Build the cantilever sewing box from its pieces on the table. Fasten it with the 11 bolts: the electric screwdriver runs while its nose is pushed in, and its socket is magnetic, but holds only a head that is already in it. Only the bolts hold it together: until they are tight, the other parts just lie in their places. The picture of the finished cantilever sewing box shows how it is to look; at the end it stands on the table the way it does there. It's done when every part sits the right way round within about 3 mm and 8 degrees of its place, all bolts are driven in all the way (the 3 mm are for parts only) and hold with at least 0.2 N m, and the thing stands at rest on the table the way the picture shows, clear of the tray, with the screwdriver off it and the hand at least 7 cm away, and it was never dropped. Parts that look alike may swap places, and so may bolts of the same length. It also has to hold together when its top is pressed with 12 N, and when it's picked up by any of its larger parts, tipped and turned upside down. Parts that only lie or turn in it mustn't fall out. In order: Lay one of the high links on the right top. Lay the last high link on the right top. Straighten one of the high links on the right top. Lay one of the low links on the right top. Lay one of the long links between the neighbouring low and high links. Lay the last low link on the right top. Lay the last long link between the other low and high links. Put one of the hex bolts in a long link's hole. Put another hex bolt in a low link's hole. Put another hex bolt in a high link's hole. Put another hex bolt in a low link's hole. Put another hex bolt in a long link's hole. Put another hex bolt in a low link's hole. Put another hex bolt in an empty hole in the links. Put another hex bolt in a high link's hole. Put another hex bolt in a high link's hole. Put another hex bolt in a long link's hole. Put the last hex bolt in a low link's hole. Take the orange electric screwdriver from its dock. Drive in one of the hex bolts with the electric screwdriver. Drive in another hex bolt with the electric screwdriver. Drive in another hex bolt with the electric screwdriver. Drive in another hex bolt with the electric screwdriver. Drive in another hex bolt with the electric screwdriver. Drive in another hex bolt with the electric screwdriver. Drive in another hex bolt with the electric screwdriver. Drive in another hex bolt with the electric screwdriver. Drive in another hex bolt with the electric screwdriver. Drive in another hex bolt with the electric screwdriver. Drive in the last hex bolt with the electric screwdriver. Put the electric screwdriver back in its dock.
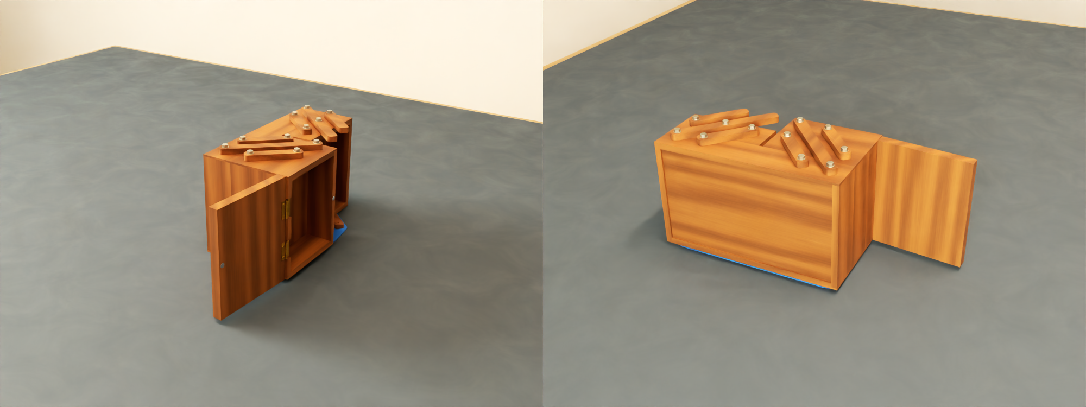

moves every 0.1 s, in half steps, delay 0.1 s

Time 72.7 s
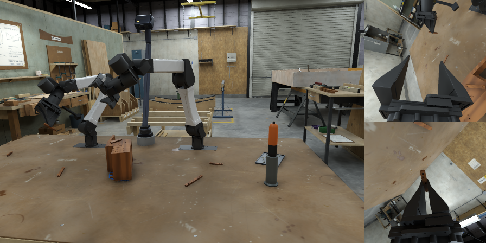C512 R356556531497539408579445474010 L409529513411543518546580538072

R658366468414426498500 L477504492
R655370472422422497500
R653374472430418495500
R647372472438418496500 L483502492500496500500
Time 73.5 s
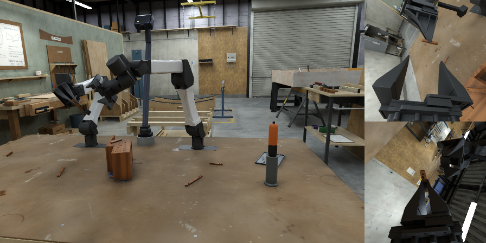C512 R393531521558494419566445551010 L407528513411543517546580538072

R558430483478468498500
R541444490484476499500
R531456495488482499500
R522464498490486499500
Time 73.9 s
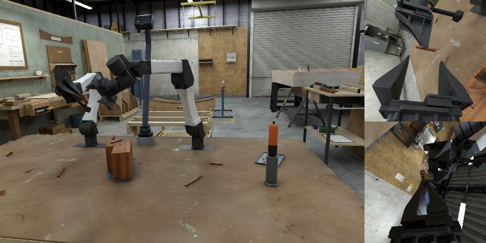C512 R398527519565490425561448560010 L407528513411543517546580539072

R520468502
hold
hold
hold
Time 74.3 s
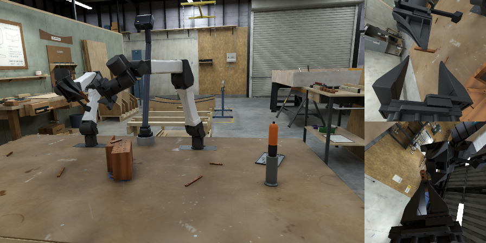C512 R400526519567489427559448562010 L407528513411543517546580539072

R508476503
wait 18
L481504490
L471506489498496502500
L461510490
L452514494
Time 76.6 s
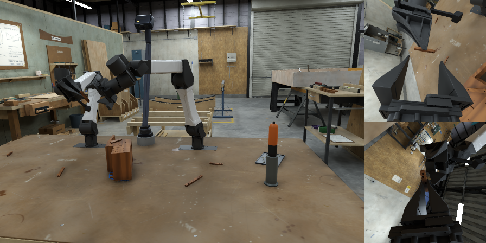C512 R400526519567489427559448562010 L407529513411543517546580539072

L450516495
L452514498500498502500
L458510496
L465506493498498504500
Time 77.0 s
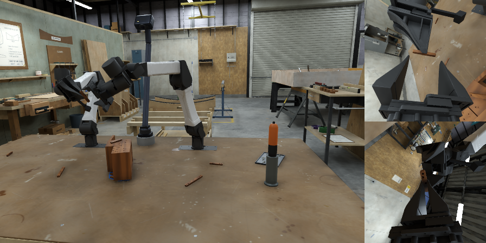C512 R400526519567489427559448562010 L401531514411543518546580539072

L471504491
L475502492
L479502492498498502500
hold
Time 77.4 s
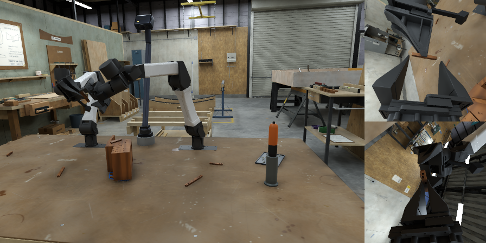C512 R400526519567489427559448562010 L399532514411542518546580538072

hold
hold
hold
hold
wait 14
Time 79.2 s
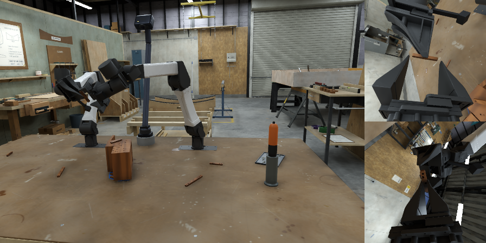C512 R400526519567489427559448562010 L399532514411542518545581538072

hold
L488502495
L494500497
L500500498500500500460
L500498500500500500460
L500498500500500500460
L500500500500500500490
L500500500500500500490
L500500500500500500490
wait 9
R506478503494496499515
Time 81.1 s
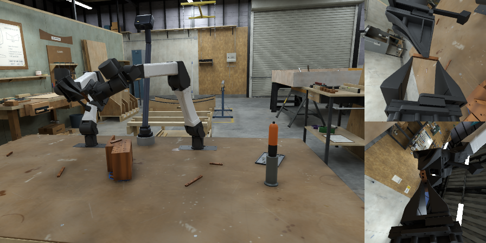C512 R400526519567489427559448562010 L399531514411542518545581538056

hold
hold
hold
hold
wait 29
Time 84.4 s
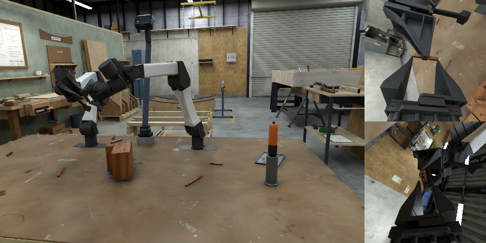C512 R400526519568489427559448562025 L399532514411542517545581538056

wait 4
R506482505 L502500500
R498500518502494498500 L517502494494496497500
R491520533510492497500 L536504485487492493500
R476530540512496497500 L555514473471490487500
R462534545510506499500 L574524461452486481500
R456526536498514498500 L596542443430486471500
R462516523484520499500 L611560430411488460500
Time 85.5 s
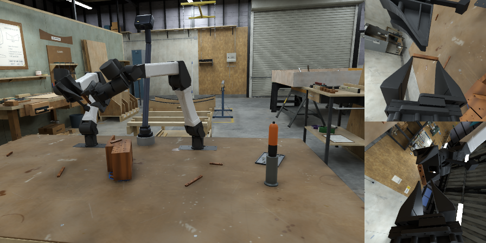C512 R395527523565490425561448560025 L405535509413548508548583530056

R489534493487512493500 L616570418398494448500
R516558457497500486500 L615580408391502436500
R538568415517494473500 L603602407393514424500
R552574378535494465500 L591622408398526412500
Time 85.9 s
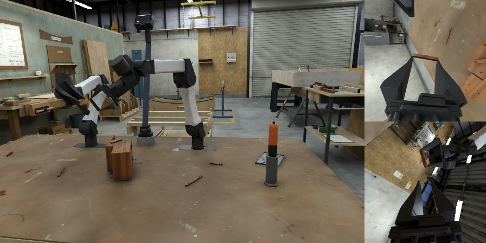C512 R395535521564487424560446559025 L417543498424562481564577497056

R557584361556504457500 L581618405402532407500
R556592351575516453500 L572610394404534405500
R552580346581530451500 L561614401418536408500
R549576346587542452500 L556616417434536413500
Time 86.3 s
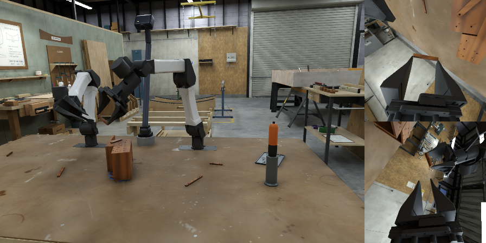C512 R404550505565499424548423542025 L425556488443573463582547467056

R548580356587546454500 L548606436451532427500
R546586370584546460500 L538600453463526442500
R544580390569542470500 L527592470476520456500
R541570407556534477500 L518584484487514469500
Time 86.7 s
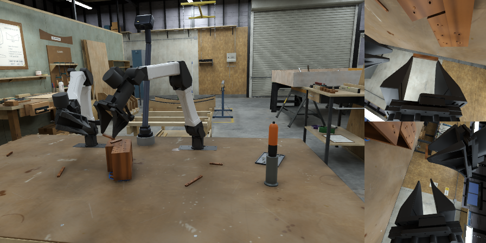C512 R412559486555516418536407506025 L432568481461579452585511449056

R533554429540524486500 L507568491492512477500
R525542450527516490500 L501552494
R513530467 L500542496
R508520481512508497500 L500536498497504492500
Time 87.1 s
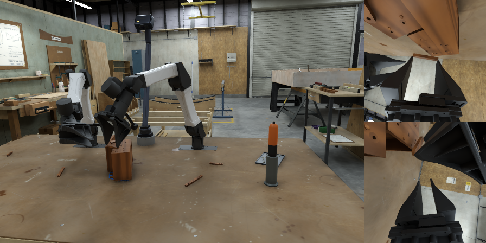C512 R418567477548527417529405486025 L434576480467581451584501445056

L500532498
hold
R505504490
hold
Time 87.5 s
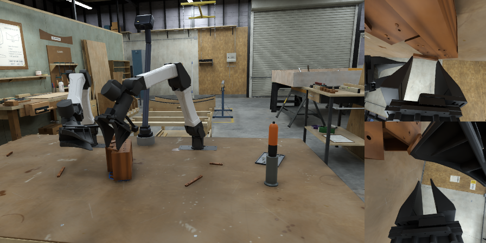C512 R418568476547528416529406484025 L434577480467581451583500445056

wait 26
L500516500
L500494500498502500500
L500472500496500504500
L500466500495500506500
L502466502
L510476505502494498500
L520482504507488493500
L537474489509476491500
